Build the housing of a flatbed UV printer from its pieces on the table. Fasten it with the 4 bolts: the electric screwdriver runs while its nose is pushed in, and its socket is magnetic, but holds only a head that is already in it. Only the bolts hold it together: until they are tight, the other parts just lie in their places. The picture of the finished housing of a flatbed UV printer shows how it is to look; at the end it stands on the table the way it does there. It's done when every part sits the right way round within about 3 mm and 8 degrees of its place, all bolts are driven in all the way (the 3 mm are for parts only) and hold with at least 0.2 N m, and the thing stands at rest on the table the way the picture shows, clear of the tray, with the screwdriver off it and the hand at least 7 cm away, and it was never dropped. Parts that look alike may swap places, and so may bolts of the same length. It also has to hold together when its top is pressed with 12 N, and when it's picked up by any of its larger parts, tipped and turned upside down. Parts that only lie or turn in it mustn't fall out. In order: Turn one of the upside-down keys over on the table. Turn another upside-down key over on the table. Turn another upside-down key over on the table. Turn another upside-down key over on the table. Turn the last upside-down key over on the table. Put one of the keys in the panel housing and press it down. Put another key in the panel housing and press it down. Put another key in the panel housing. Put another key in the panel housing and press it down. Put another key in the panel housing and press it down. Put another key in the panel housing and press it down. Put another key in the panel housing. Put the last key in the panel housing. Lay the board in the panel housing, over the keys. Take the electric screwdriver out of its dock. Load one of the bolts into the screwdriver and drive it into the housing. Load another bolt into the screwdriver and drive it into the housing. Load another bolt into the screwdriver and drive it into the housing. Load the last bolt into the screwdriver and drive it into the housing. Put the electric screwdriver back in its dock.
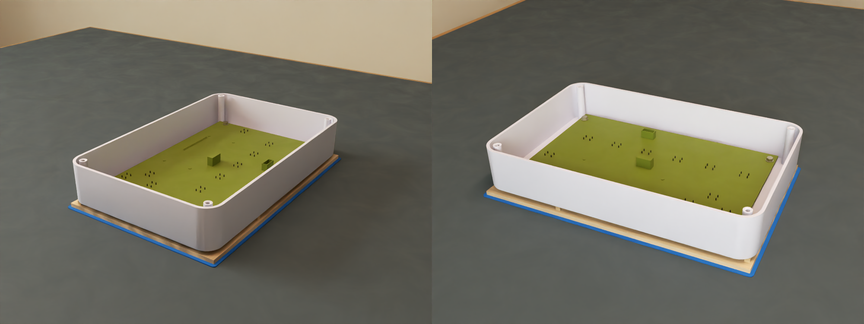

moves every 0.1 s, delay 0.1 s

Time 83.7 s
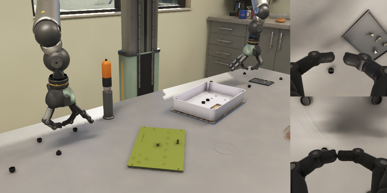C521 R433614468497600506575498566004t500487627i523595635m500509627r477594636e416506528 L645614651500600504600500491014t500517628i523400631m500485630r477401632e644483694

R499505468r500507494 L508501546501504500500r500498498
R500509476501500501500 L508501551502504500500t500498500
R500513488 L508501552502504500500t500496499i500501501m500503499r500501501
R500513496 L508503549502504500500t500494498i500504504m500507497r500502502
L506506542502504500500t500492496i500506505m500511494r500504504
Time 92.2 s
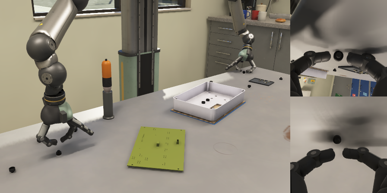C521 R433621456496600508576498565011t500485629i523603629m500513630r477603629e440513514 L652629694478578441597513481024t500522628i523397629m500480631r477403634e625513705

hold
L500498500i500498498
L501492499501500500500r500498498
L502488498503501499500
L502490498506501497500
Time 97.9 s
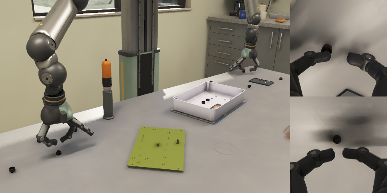C521 R433621456496600508576498565011t500485629i523603629m500513630r477603629e439513514 L658627694500600500598500481024t500522628i523400631m500480630r477399631e638481705

L494488503
L493487503
L494490502
hold
L499499501
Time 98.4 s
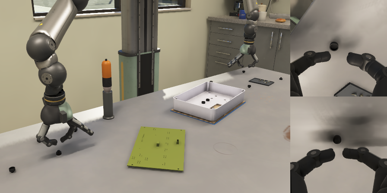C521 R433621456496600508576498565011t500485629i523603629m500513630r477603629e439513514 L655622695500600500598500481024t500522628i523400631m500480630r477399631e636477709

hold
hold
hold
hold
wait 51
R498505502
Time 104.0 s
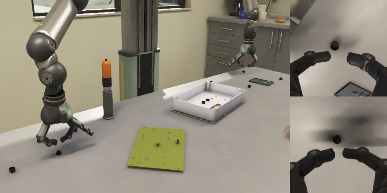C521 R433621456496600508576498565011t500485629i523603629m500513630r477603629e440513514 L655622696500600500598500481024t500522628i523400631m500480630r477399631e636477709

R497511502
R498514502
R498512501
R499510499499500500500
R500508501
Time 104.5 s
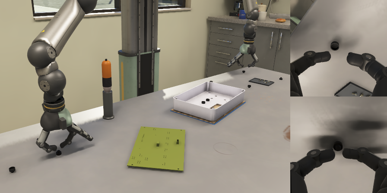C521 R432627457496600508576498565011t500485629i523603629m500513630r477603629e447515512 L655622695500600500598500481024t500522628i523400631m500480630r477399631e636477709

R500505503
hold
hold
Rt500502500m500499500
Rt500505500m500496500
Rt500505500
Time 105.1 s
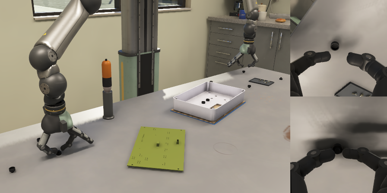C521 R432629457496600507576498565010t500485629i523603629m500513630r477603629e451515510 L655622696500600500598500481024t500522628i523400631m500480630r477399631e636477709

Rt500504500m500496500
Rt500504500m500496500
Rt500499500m500499500
Rt500501499i500496504m500496498r500496504
Rt500501498i500494505r500494505
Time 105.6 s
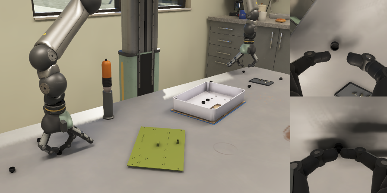C521 R432629457496600507576498565003t500489629i523603629m500510631r477603629e451515510 L655622696500600500598500481024t500522628i523400631m500480630r477399631e636477709

R498499499t500502499i500494505m500496498r500494505
R493495490495500499500i500494505r500494505e485500506
R497496497494500496500i500494505r500494505e460501517
R500499509495500491500t500503498
R502500514493500487500i500499501r500499501
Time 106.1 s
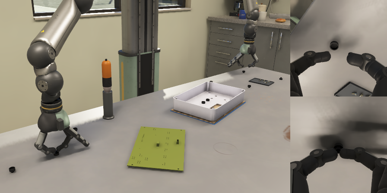C521 R431628455500600502576499565002t500489629i523594637m500509630r477594636e443515514 L655622695500600500598500481024t500522628i523400631m500480630r477399631e636477708

R499497506489501486500e449493529
R499497503488501486500m500496498r500501499
R499498502488501485500
R499497501488501485500
R498498501488501485500
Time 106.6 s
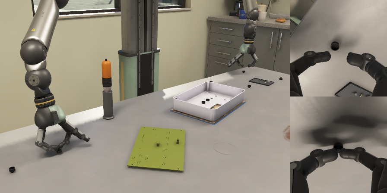C521 R432627458524595483576493565002t500490629i523593637m500509630r477591638e420512529 L655622696500600500598500481024t500522628i523400631m500480630r477399631e636477709

R497499502488501485500
R497500503488502486500
R497501502489502488500
R496501502492501491500
R497501503495501494500
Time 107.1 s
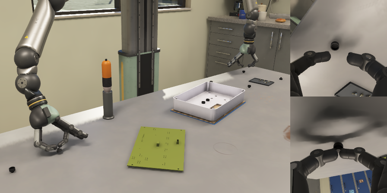C521 R431627458546580463575487565001t500490629i523594637m500509630r477590639e413516540 L655622696500600500598500481024t500522628i523400631m500480630r477399631e636477709

R497502504497501497500
R495504506
R494503506
R494503507t500502499
R496503506t500501500m500499500r500501499
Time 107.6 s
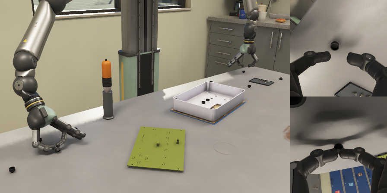C521 R429628460548578460575487565001t500490629i523594637m500509630r477590639e413518542 L655622696500600500598500481024t500522628i523400631m500480630r477399631e636477708

Rt500499500m500500501r500501500
Rm500501500
hold
Rt500497500i500502498m500503500r500504497
Rt500494500i500505496m500506500r500508494
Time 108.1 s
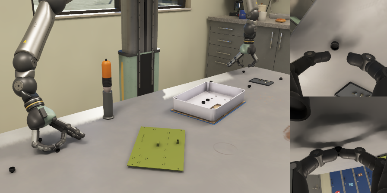C521 R428629461548578460575487565003t500489629i523594637m500510630r477591638e413518543 L655622695500600500598500481024t500522628i523400631m500480630r477399631e636477709

Rt500491500m500509500r500509493
Rt500491500m500509500r500508494
Rt500494500i500504497r500505495
Ri500504497r500503497
Ri500504496r500502498
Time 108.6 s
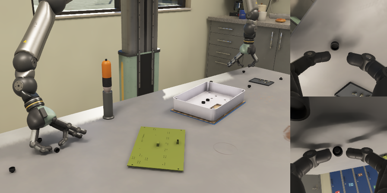C521 R428629461548578460575487565022t500479629i523598633m500519630r477600632e413518543 L655622696500600500598500481024t500522628i523400631m500480630r477399631e636477709

Ri500504496r500503498
hold
Rr500503497
hold
hold
R499494500501500500500
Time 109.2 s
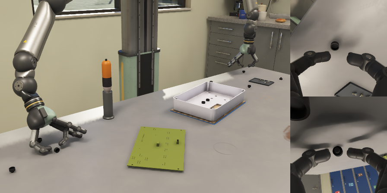C521 R428629461548578460575487565024t500478629i523599633m500520630r477602630e413518543 L655622696500600500598500481024t500522628i523400631m500480630r477399631e636477709

R500488499501500501500
R500488498504499505500
R500492498507499509500
R501494497509499512500
R501495496510499514500
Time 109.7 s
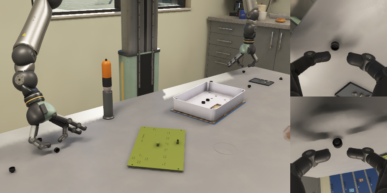C521 R428625460543584465575488565024t500478629i523599633m500520630r477602629e410513541 L655622696500600500598500481024t500522628i523400631m500480630r477399631e636477709

R500495495511499514500
R500496496511499514500
R500495496511499514500
R501495497511499513500
R501496497510499512500
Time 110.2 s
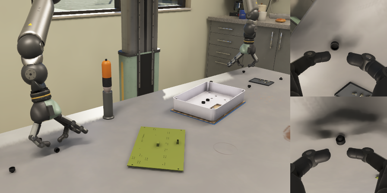C521 R428623458517598486576496565024t500478629i523599633m500520630r477602629e418508527 L655622695500600500598500481024t500522628i523400631m500480630r477399631e636477708

R501497497509499512500
R501497497507499509500
R501497498505499506500
R500498500503500504500
hold
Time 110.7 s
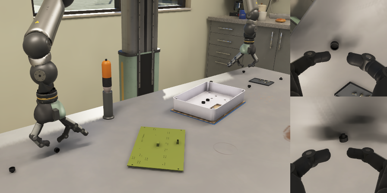C521 R428621457501600499576500565024t500478629i523599633m500520630r477602629e428510520 L655622695500600500598500481024t500522628i523400631m500480630r477399631e636477709

hold
hold
hold
hold
hold
hold
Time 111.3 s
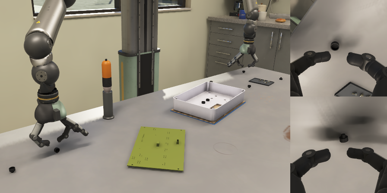C521 R428621457500600500576500565024t500478629i523599633m500520630r477602629e429511519 L655622695500600500598500481024t500522628i523400631m500480630r477399631e636477709

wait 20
R500500500
R500505497
R500511493
R500514493
R500513496500500500500
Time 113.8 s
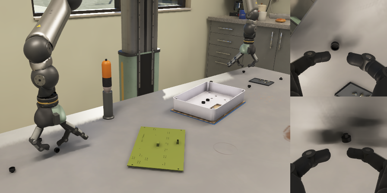C521 R429626454500600500576500565024t500478629i523599633m500520630r477602629e437514516 L655622696500600500598500481024t500522628i523400631m500480630r477399631e636477709

R497509501
R494503504
R492500507
R492498507
R494498507
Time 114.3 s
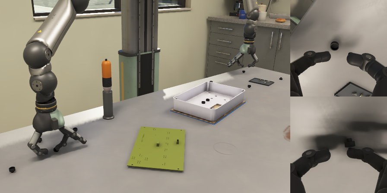C521 R426628456500600500576500565024t500478629i523599633m500520630r477602629e439515515 L655622696500600500598500481024t500522628i523400631m500480630r477399631e636477709

R495498506
R495498506
R495497505
R497493505
R501490505
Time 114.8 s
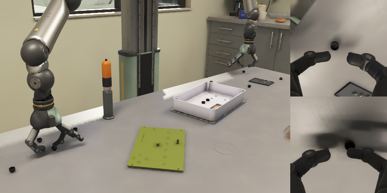C521 R424627458500600500576500565024t500478629i523599633m500520630r477602629e432514519 L655622695500600500598500481024t500522628i523400631m500480630r477399631e636477709

R503487506
R505487507e483493509
R503490505
hold
hold
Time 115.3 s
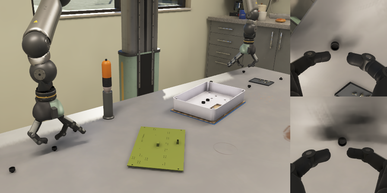C521 R425621461500600500576500565024t500478629i523599633m500520630r477602629e424510523 L655622696500600500598500481024t500522628i523400631m500480630r477399631e636477709

hold
hold
hold
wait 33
L500497500
L500488500
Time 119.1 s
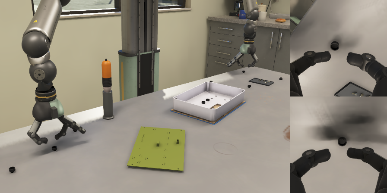C521 R426621461500600500576500565024t500478629i523599633m500520630r477602629e424510523 L655621695500600500598500481024t500522628i523400631m500480630r477399631e636477709

L501479500500498500500i500498498m500501500r500498498
L506479496500491501500i500496497m500501500r500497497
L513485490500483501500i500497497m500501500r500498498
L518493486500477501500t500498500i500499499m500503499r500498499
L521499484500474501500i500499499m500501500r500498498
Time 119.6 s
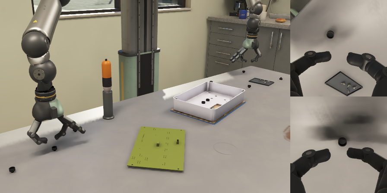C521 R425621461500600500576500565024t500478629i523599633m500520630r477602629e424510523 L660613691499600500600501504022t500521628i523398630m500482630r477400631e634473712

L521501484499473502500i500501500m500502499
L521501485500472501500t500497499i500504504m500505498r500503502
L519501486500473501500t500495498i500506505m500508496r500506505
L520500485500473501500i500506505m500507497r500506505
L520500485501473502500t500495498i500508506m500506498r500506505
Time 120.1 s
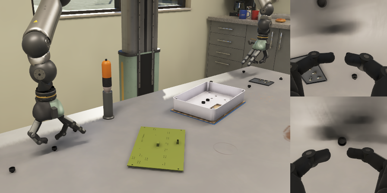C521 R426621461500600500576500565024t500478629i523599633m500520630r477602629e424510523 L671614683497600499585503553010t500517627i523405635m500489627r477403634e638478705

L520501484501473502500t500501502i500493494m500495504r500494495
L521501484501473501500i500492493
L520500484501473501500t500502502m500495503
L520500484501472501500i500495496
L520500485501472502500t500499500i500496497e510509479
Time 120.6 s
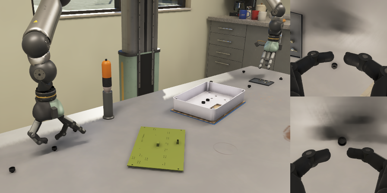C521 R426621461500600500576500565024t500478629i523599633m500520630r477602629e424510523 L682614673495600498546504588014t500517629i523404635m500485630r477398630e643484696

L520501486501473502500i500497497
L522500484501473501500i500495496
L519501485502473502500t500497499i500497497m500503498r500502501
L519501485501474502500t500496498i500504503m500507497r500506505
L515505488501479501500t500494497i500506505m500509495r500506505
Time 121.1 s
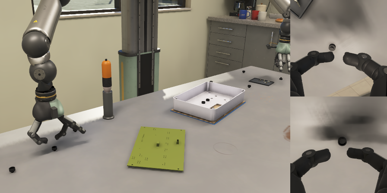C521 R426621461500600500576500565024t500478629i523599633m500520630r477602629e423510523 L694615664492600497497503600009t500515628i523400631m500488629r477400631e647490684

L510509492501485501500i500506505m500507497r500506505
L505513495501492500500t500502502i500495496m500496503r500495496
L502514499r500494495
L500509501
hold
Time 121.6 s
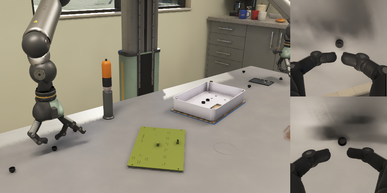C521 R426621461500600500576500565024t500478629i523599633m500520630r477602629e423510523 L697621662491600497482501598009t500514629i523398630m500488630r477398630e648497676

Li500499499
hold
hold
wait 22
L499501500
L499507500
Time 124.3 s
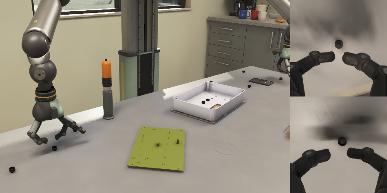C521 R425621461500600500576500565024t500478629i523599633m500520630r477602629e423510523 L697621662492600497482501598010t500515629i523397629m500487630r477398629e648497676

L499513500
L498514500
L498512500
L499509501
L499507502
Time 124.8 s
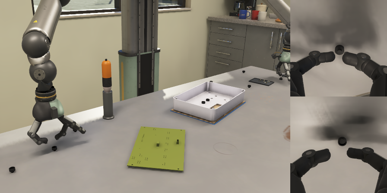C521 R426621461500600500576500565024t500478629i523599633m500520630r477602629e423510523 L696628662492600497482501598010t500515629i523397629m500487630r477398629e647503672

hold
hold
hold
Lt500497500m500502500
Lt500494500m500505500
hold
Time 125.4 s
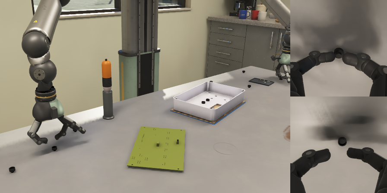C521 R425621461500600500576500565024t500478629i523599633m500520630r477602629e423510523 L696629662492600497482501598010t500515629i523397629m500487630r477398629e647504671

Lt500495500m500505500
Lt500500499m500502499
L499500501500500496500t500499498i500503503m500504497r500505504
L499498500500500492500i500506505r500506505
L498496501500499488500t500497498i500506505m500505498r500506505
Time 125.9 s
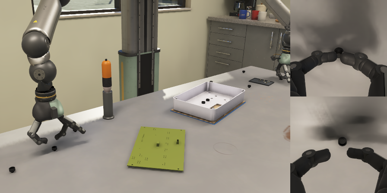C521 R426622461500600500576500565024t500478629i523599633m500520630r477602629e423510523 L696629662496600497482502598003t500512629i523399630m500491630r477400631e646501676

L498496501501499484500i500505504r500506505
L498496501501499482500i500506504r500506505
L498497499500499482500i500505504r500506504
L497498500500499482500i500505504r500503502
L497499500500499482500i500504503
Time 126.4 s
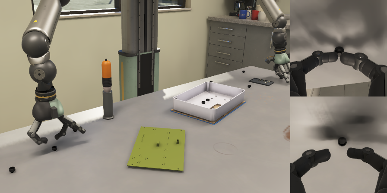C521 R425621461500600500576500565024t500478629i523599633m500520630r477602629e423510523 L696627662523597499482506598002t500511629i523407637m500492631r477408638e644495688

L497500500501499482500i500500499r500502501
L497500501501499482500i500498498
L497500500500499483500i500500499
L497500501500499485500i500504503r500502501
L497501501500499490500i500505503r500502501
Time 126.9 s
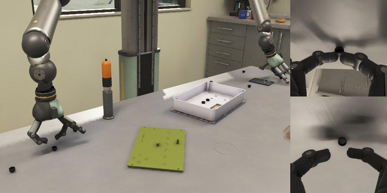C521 R425621461500600500576500565024t500478629i523599633m500520630r477602629e423510523 L695627661553585500482511598002t500511629i523408637m500492630r477411640e642496692

L496502500500499494500
L494503499
L492504499e501503495
L491504500500500499500
L492504499t500498499m500503499
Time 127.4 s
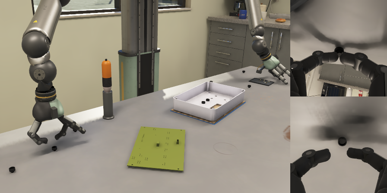C521 R425621461500600500576500565024t500478629i523599633m500520630r477602629e424510523 L693628661562578501482512598002t500511629i523413641m500492630r477413641e642499691

L495503500t500499500m500501500
Lt500501500m500499500
L498501500500501501500
Lt500502500
Lt500502500m500498500
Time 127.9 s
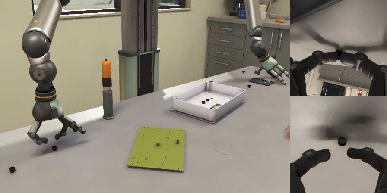C521 R426621461500600500576500565024t500478629i523599633m500520630r477602629e424510523 L691629661563578501482514597003t500512629i523412640m500491631r477413641e642499691

Lt500504500m500496500
Lt500507500i500496498m500492500r500494496
Lt500509500i500491494m500491500r500489493
Lt500506500i500487491m500493500r500489492
Lt500504500i500488490r500491493
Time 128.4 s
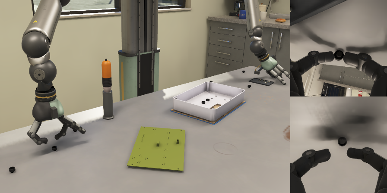C521 R425621461500600500576500565024t500478629i523599633m500520630r477602629e424510523 L691629661562578501482513597018t500519629i523407636m500483631r477405636e642499691

Li500493494m500498500r500494495
hold
hold
Lr500499499
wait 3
L500498501
